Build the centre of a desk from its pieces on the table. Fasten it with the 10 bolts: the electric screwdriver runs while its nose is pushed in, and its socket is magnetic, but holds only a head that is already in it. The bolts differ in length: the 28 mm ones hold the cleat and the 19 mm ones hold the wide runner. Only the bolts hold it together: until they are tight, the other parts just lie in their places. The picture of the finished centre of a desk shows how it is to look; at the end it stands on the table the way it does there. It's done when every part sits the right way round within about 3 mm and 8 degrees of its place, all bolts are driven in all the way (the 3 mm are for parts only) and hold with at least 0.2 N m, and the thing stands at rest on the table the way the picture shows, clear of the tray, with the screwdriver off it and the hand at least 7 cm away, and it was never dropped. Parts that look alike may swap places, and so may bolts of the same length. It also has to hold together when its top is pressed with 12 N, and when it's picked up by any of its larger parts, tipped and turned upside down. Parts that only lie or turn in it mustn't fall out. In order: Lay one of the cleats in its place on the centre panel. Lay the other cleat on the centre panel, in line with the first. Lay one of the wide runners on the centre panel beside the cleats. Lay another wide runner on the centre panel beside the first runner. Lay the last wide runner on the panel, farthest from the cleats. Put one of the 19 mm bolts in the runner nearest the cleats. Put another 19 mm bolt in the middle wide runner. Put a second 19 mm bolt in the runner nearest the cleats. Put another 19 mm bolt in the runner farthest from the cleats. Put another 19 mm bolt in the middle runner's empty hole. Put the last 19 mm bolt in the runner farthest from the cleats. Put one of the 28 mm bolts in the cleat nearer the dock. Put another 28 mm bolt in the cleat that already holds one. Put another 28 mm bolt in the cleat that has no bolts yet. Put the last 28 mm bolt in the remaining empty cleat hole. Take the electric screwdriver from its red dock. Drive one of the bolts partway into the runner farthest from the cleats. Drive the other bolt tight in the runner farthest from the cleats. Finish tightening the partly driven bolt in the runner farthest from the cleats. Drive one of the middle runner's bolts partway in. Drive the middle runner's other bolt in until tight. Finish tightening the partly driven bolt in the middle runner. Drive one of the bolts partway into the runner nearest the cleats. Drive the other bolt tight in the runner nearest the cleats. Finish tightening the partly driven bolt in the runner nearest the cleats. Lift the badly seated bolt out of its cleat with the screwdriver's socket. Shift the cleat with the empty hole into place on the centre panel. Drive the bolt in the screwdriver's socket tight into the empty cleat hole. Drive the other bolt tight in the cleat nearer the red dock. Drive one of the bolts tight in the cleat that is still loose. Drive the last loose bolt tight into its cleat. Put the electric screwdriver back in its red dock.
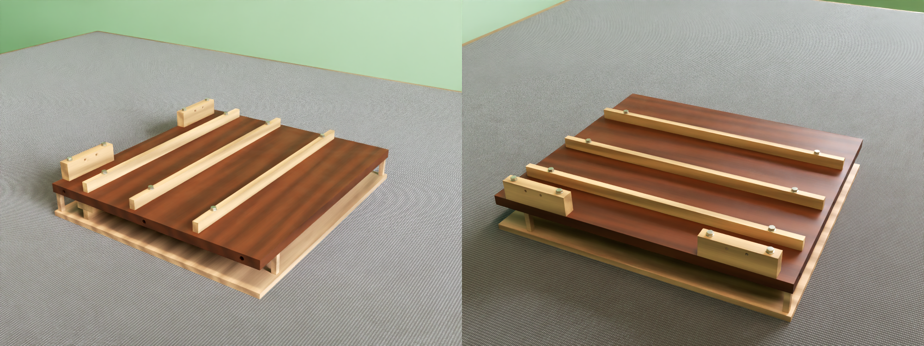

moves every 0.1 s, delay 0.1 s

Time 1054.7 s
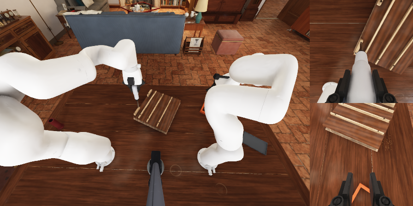C554 R588639372436576502502500600026e556565300 L468631371500600500600500497034e419559277

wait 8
L500500501
L500501502
hold
hold
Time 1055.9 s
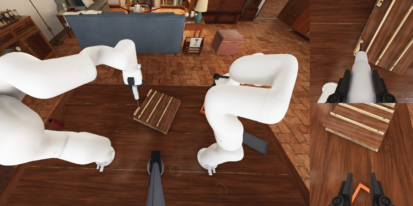C554 R588639372436576502502500600026e556565300 L468632372500600500600500497034e419559277

L500499500
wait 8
L500500500
hold
hold
hold
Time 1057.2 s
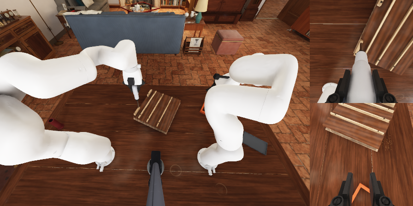C554 R588639372436576502502500600026e556565300 L468632372500600500600500497034e419559277

L500500500
hold
L500500500
hold
L500500500
hold
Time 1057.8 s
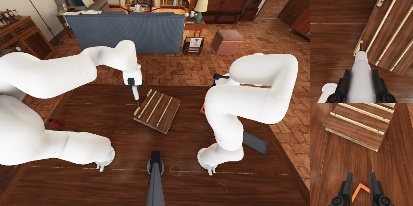C554 R588639372436576502502500600026e556565300 L468633372500600500600500497034e419559278

hold
hold
L500500500
hold
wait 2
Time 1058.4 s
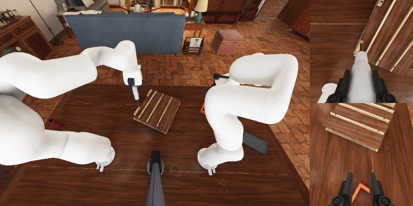C554 R588639372436576502502500600026e556565300 L468633372500600500600500497034e419559278

hold
L500500500
hold
hold
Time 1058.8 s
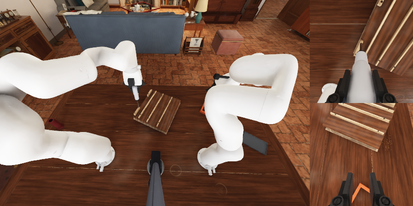C554 R588639372436576502502500600026e556565300 L468633372500600500600500497034e419559278

hold
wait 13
L499500500
hold
hold
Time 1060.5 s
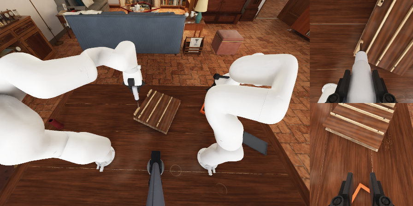C554 R588639372436576502502500600026e556565300 L468633372500600500600500497034e419559278

hold
hold
L501499499
L501500500
hold
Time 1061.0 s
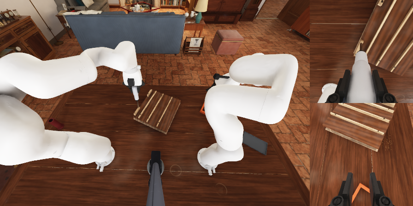C554 R588639372436576502502500600026e556565300 L468634371500600500600500497034e419559277

L501500501
L500500501
hold
L499499501
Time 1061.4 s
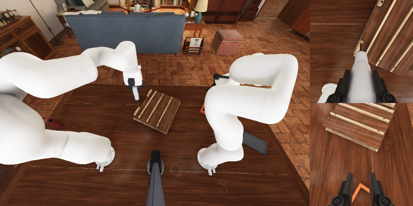C554 R588639372436576502502500600026e556565300 L468634372500600500600500497034e419559278

L499499500
hold
L500500499
hold
